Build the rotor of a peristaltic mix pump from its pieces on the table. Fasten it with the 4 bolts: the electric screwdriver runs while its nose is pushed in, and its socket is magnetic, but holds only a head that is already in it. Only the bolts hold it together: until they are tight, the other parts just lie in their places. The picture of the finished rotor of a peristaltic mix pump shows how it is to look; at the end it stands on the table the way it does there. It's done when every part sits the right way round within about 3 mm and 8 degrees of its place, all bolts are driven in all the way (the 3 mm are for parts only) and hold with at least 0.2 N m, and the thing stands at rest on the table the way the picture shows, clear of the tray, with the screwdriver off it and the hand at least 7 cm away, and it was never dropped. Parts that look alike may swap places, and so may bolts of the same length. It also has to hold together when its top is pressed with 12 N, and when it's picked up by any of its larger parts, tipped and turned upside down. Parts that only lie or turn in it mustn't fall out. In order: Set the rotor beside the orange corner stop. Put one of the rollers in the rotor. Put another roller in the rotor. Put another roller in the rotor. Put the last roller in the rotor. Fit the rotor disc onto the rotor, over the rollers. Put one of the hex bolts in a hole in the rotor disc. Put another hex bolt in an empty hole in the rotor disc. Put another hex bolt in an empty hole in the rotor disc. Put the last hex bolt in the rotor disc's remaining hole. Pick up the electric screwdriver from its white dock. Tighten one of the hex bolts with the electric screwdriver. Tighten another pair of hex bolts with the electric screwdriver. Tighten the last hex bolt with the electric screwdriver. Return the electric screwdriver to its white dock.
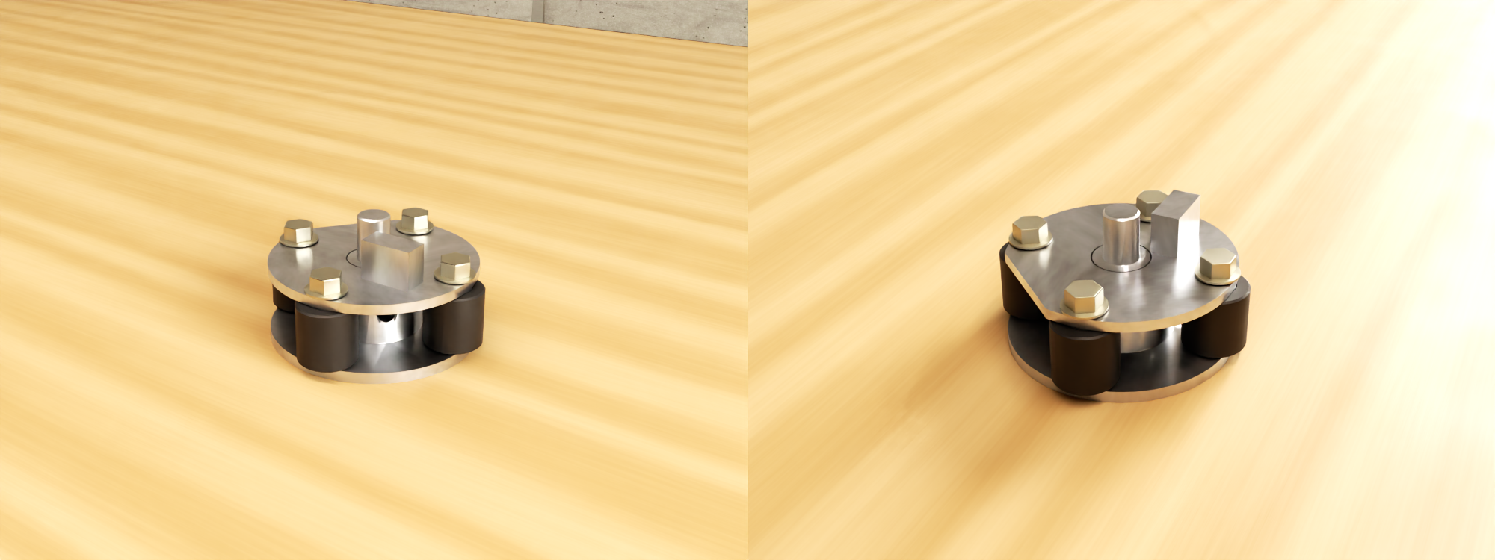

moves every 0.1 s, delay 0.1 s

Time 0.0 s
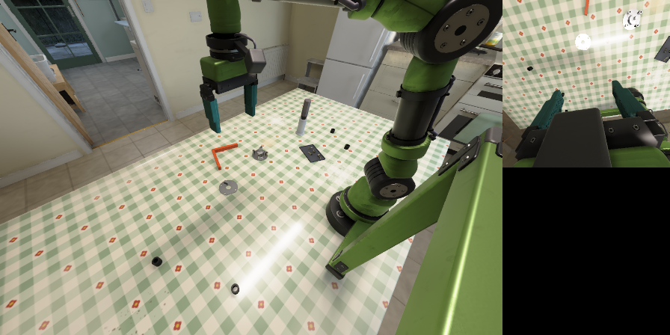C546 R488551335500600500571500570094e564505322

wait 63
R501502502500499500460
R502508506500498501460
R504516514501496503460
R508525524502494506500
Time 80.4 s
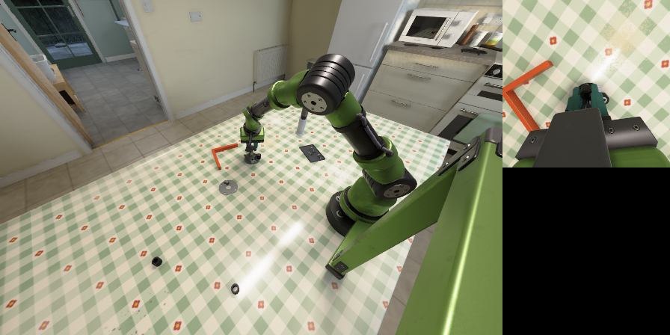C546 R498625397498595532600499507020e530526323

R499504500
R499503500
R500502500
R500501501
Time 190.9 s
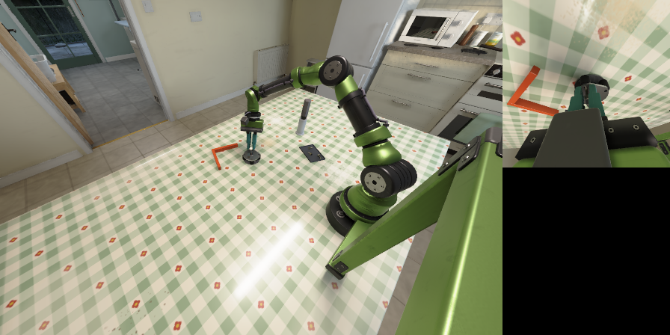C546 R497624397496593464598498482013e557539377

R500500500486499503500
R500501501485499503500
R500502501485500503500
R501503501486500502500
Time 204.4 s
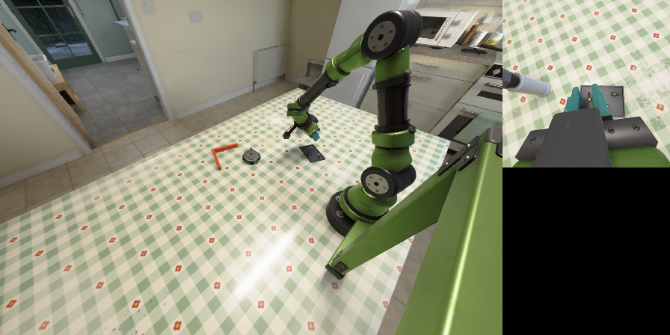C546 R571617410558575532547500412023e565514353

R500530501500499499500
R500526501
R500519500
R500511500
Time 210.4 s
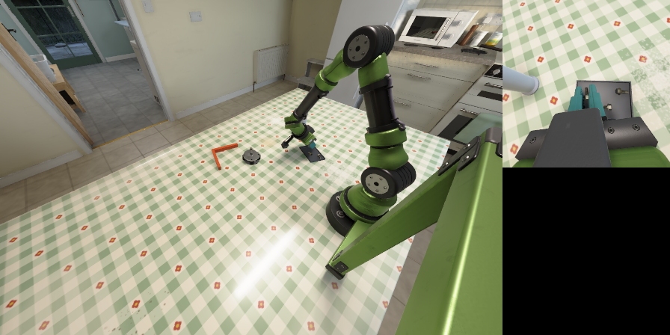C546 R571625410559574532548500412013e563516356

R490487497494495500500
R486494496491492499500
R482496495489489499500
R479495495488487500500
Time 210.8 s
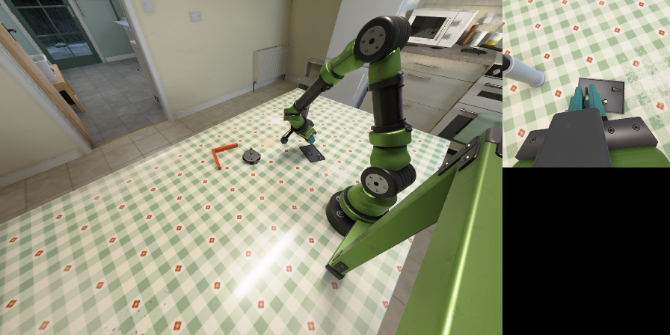C546 R566620408556577530557490418013e565514354

R478495496488487500500
R478495497488486500500
R478496496489486500500
R479496495489486500500
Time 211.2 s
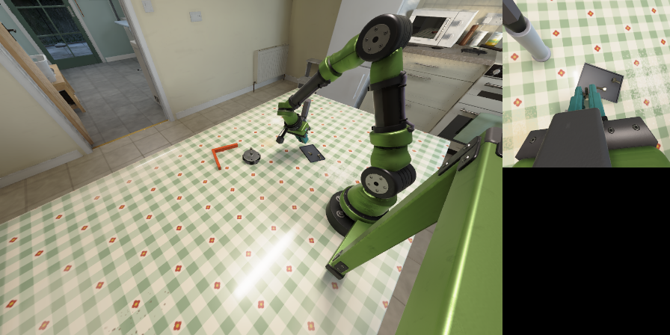C546 R557618406551582527572477435013e565514353

R478496495489486500500
R478495496489486500500
R478495496489486500500
R478496496489485501500
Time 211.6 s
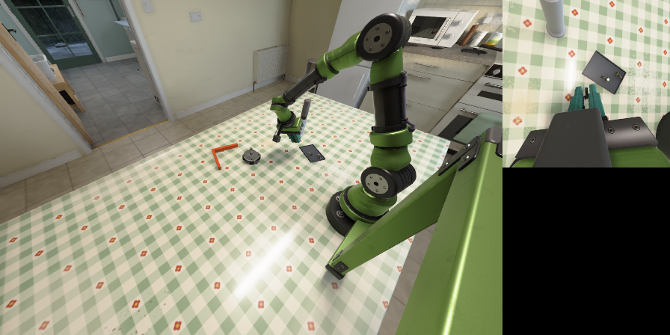C546 R547616404546586523584467456013e564514353

R477498496490485501500
R478499495490485501500
R478499495490485501500
R479499494491485501500e500504506
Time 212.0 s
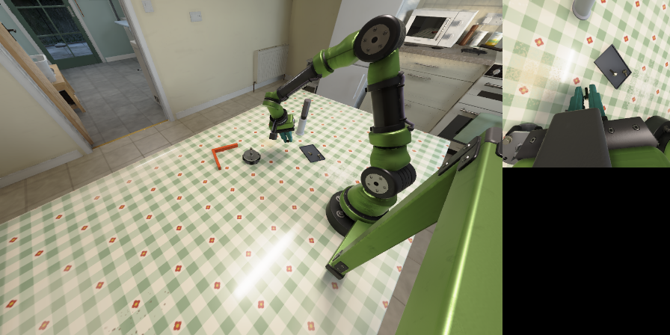C546 R538615402540590519591463482013e563515354

R478498495491485502500
R478498496491485502500
R479499496491484502500
R479499496492484502500
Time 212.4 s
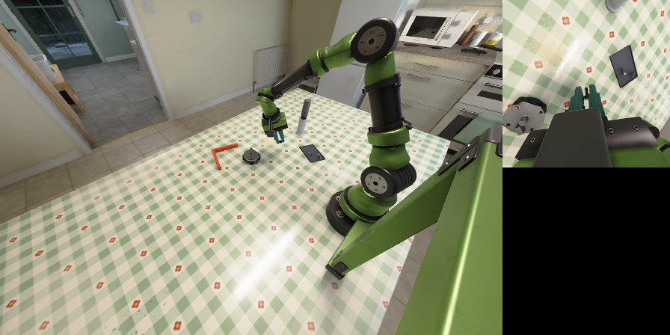C546 R528614399534593515593464509013e562517357

R479499496492484502500
R479500495492484502500
R479500496492484503500
R479500496493484503500
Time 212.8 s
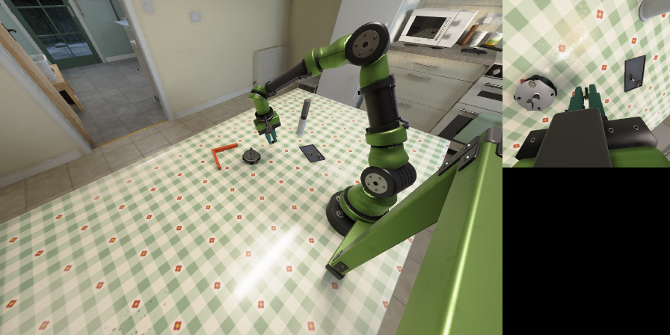C546 R519614397528595511589470535013e561519359

R479500495493484503500
R478500494493484503500
R478501495494484503500
R477501495494484504500
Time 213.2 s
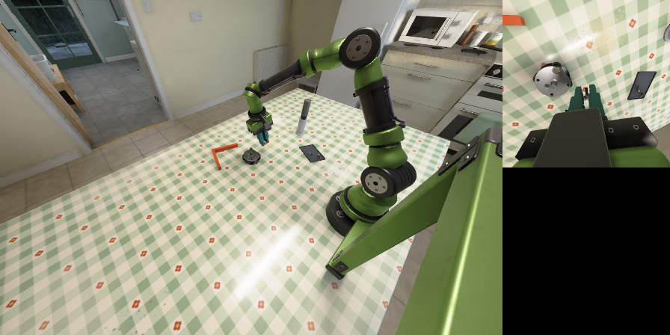C546 R509614395522597507578478559013e558522362

R478502495494484504500
R477503495494484504500
R477503495495483504500
R478502495495484504500
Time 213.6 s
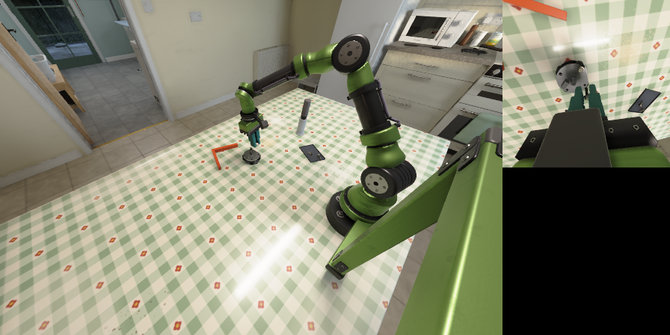C546 R499615392515599502562489578013e555526365

R480501495496485504500e495510508
R483501496496486503500
R486501497497489503500
R489505498498493502500
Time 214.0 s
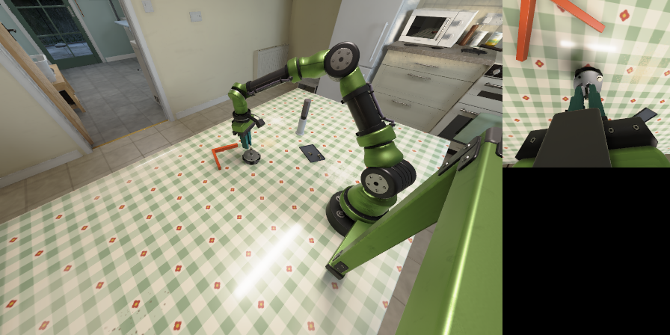C546 R491615390510599499544497590013e553530367

R494513499499496501500
R497516500500498501500
R499512500
R500507500
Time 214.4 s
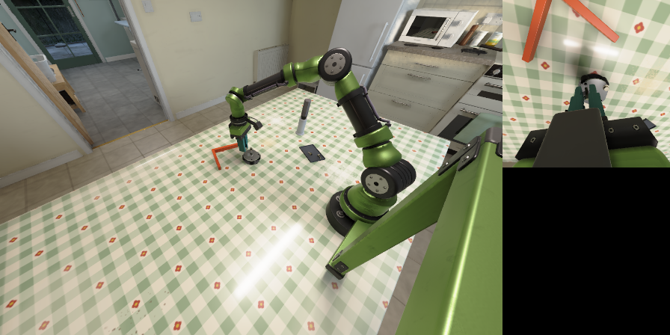C546 R489620390509600498539499592013e552532369

hold
R500501500
hold
hold
hold
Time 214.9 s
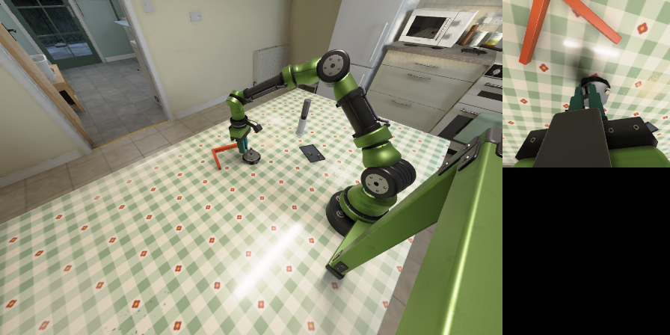C546 R489622390509600498539498592013e551533369

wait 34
R500501499
R500503499
R501505498500499500500
R501505499
R501504500
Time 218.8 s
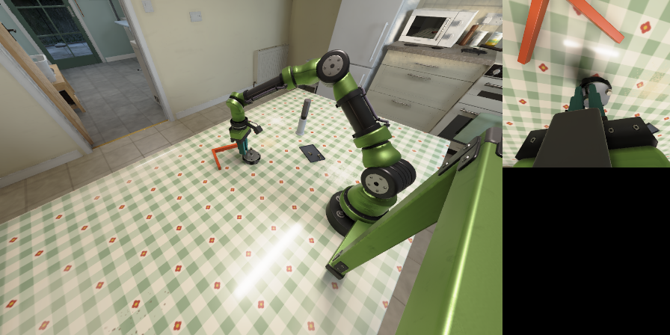C546 R489623389509600498538498593013e551533369

R501503500
R501502499
hold
R501501498
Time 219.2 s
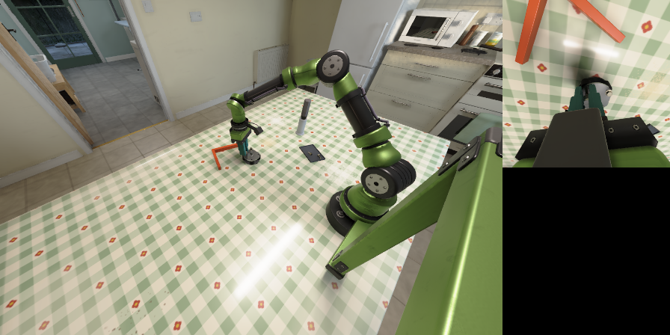C546 R489624389509600498538498592013e551533369

R502501498
R502501499499500499500
R501500500498500496500
R501501500496500492500
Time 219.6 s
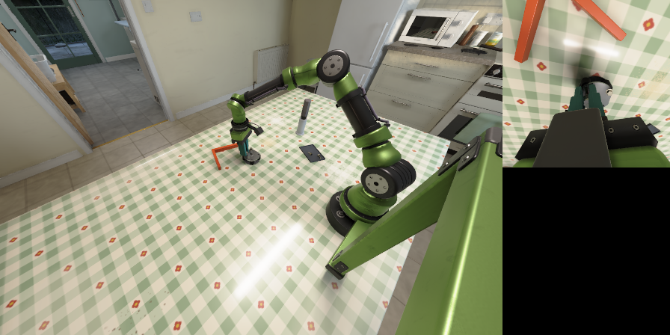C546 R490624389511599497538499593013e551534369

R500501501495500488500
R500502501495500486500
R500502501495500486500
R500501501494500486500
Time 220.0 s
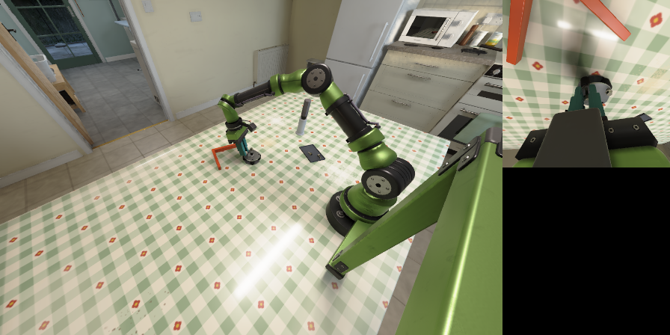C546 R490625389530595490538498593013e540542368

R500501501494499486500
R499501501495499486500
R499502501495500486500
R498502500496500489500
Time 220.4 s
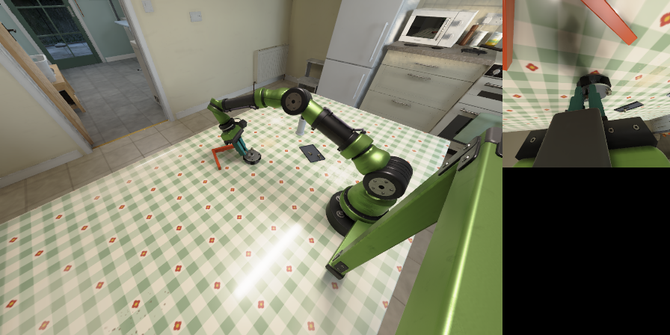C546 R489625390549585482537498593013e528557364

R498502499498500495500
hold
hold
hold
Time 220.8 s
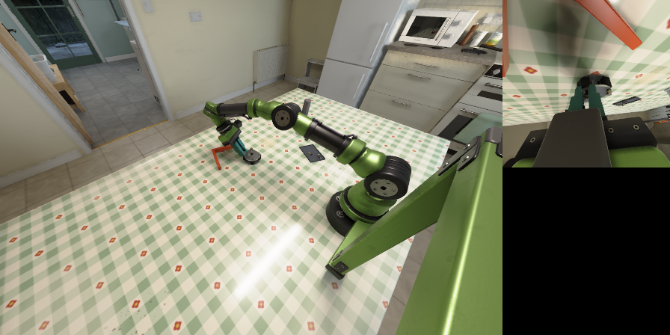C546 R489626389553583481536498593013e525563363

hold
hold
hold
hold
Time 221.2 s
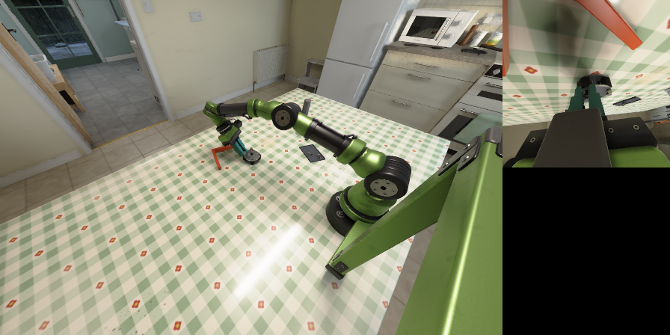C546 R489626389553583481537498593013e525563363

hold
hold
hold
hold
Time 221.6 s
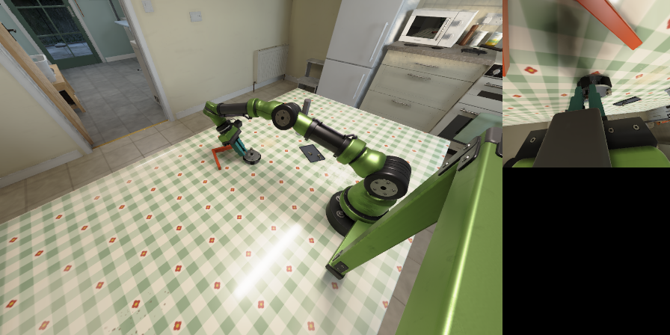C546 R489625389553583481537498593013e525563363

hold
hold
hold
hold
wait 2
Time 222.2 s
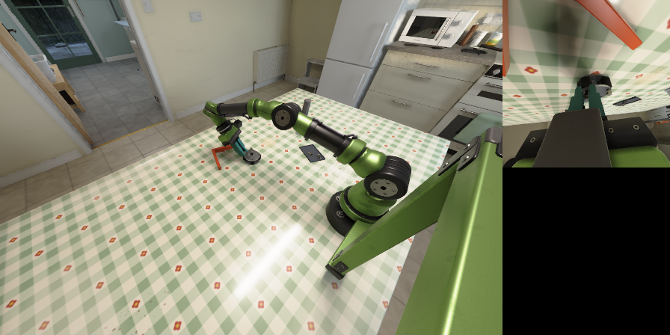C546 R489625389553583481537498593013e525563363

hold
hold
hold
hold
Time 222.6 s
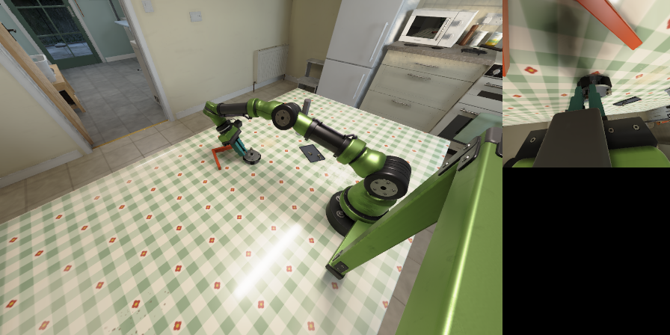C546 R489625389553583481537498593013e525563363

hold
hold
hold
hold
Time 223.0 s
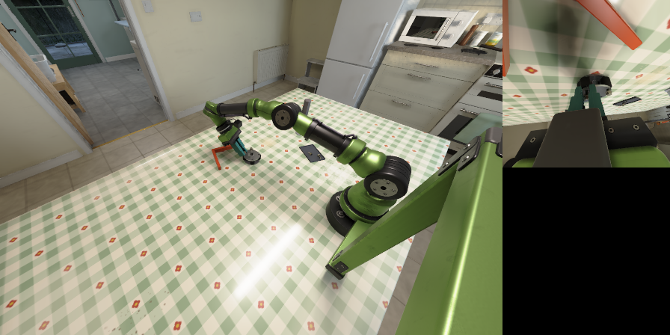C546 R489625389553583481537498593013e525563363

hold
hold
hold
hold
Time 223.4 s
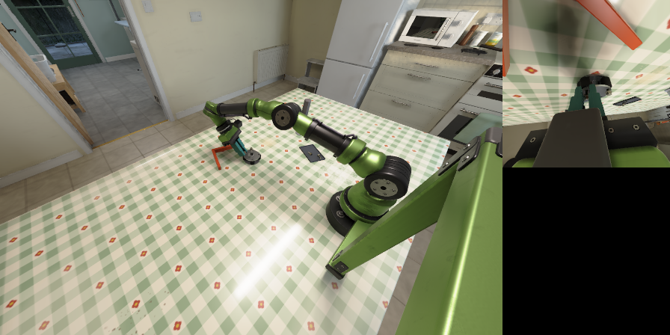C546 R489625389553583481537498593013e525563363

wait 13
R500500500500500500515
R500500500500500500507
hold
hold
R500498500
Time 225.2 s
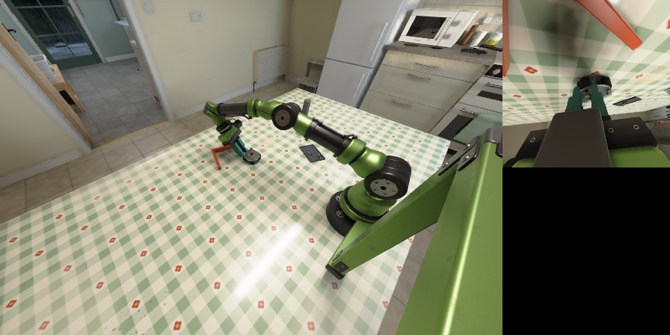C546 R489625389553583481537498593028e525563363

R501492500
R501484500
R501479500
R504480500501501501500
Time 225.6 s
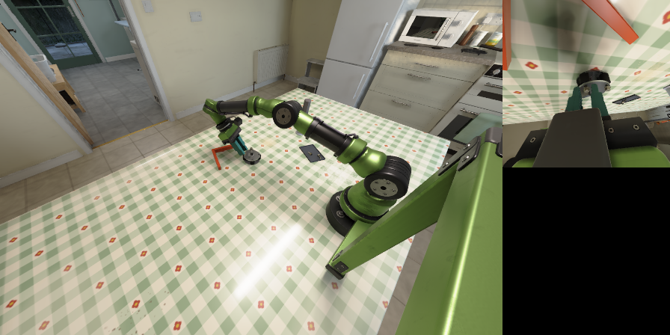C546 R489621389553583481537498593020e526559362

R511486501504503502500
R520491502507504504506
R528493503510506506500e542451510
R534493504512508508500
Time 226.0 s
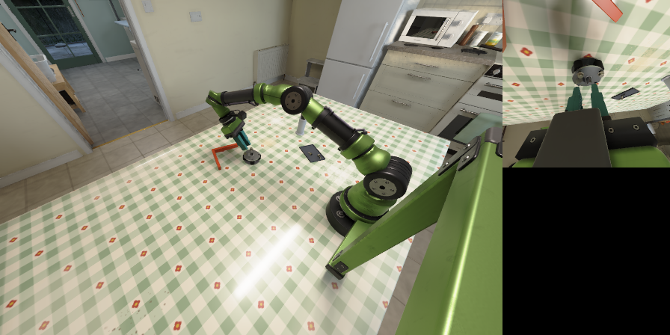C546 R496615390548586485541493591020e537542365

R538492504512509509500
R541492504512509509496
R541494505512509509500
R540495505512509510500
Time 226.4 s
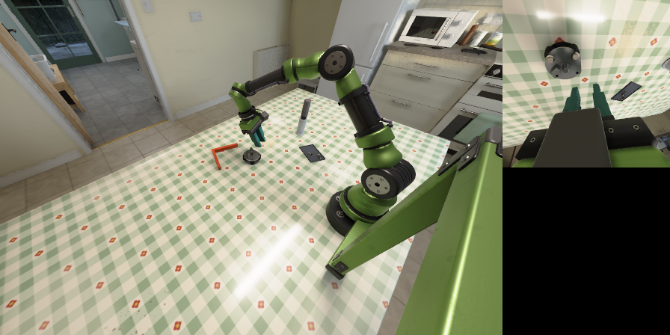C546 R512612393534594497554483582026e558523362

R538496505512509510507
R538498505511510510500
R538498505510510511500
R538497505510509511500
